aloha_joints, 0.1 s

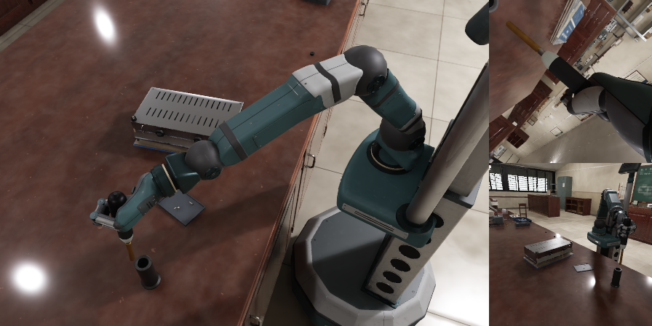R joints -60 31 78 -11 -91, 485 660 308, 92 38 -10, -39 92 -10, 0, tips 35 65 101, 20 35 71, 5 36 71. Torso joints 446. Base. Camera 13 847 944, 34 -53 -78, -84 -53 -1
[-1.041, 0.544, 1.365, -0.194, -1.588, 0.00, 0.035, 0.065, 0.101, 0.020, 0.035, 0.071, 0.005, 0.036, 0.071, 0.446, 0.000, 0.000, 0.000]

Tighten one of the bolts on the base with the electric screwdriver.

[-1.041, 0.542, 1.363, -0.186, -1.584, 0.00, 0.034, 0.075, 0.095, 0.021, 0.045, 0.052, 0.005, 0.045, 0.050, 0.446, 0.000, 0.000, 0.000]
